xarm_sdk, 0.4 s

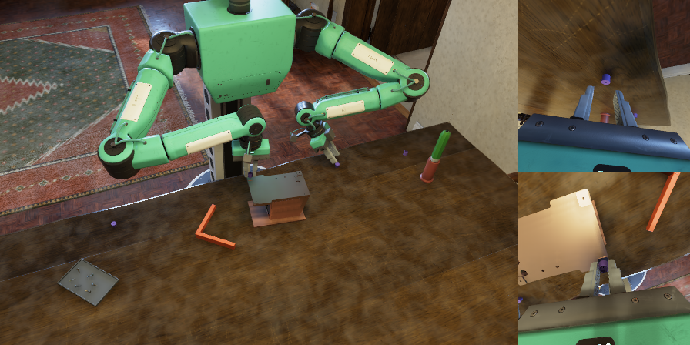R 422 -95 153, 0 0 -100, -26 -97 0, 15. L 352 263 49, 39 48 -79, -78 63 0, 33. Camera 1303 -425 1096, -65 27 -71, 36 93 2
right.set_servo_cartesian([422.3, -95.2, 152.7, 179.9, -0.2, -15.2])
right.set_gripper_position(115)
left.set_servo_cartesian([352.1, 263.4, 48.6, -179.8, 38.1, -128.8])
left.set_gripper_position(251)

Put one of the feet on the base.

right.set_servo_cartesian([421.3, -93.9, 144.5, 179.9, -0.2, -15.2])
right.set_gripper_position(77)
left.set_servo_cartesian([352.1, 263.2, 48.7, -179.8, 38.2, -128.9])
